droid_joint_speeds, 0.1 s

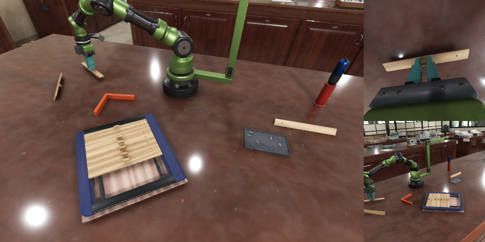R joints 57 57 -54 85 27 76 -112, -1 -492 37, 0 0 -100, 50 87 0, 17. Camera 785 231 508, -72 -20 -66, -29 96 2

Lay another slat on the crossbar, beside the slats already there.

[-0.30, -0.39, -0.10, 0.04, -0.41, 0.25, 0.03, 1.00]
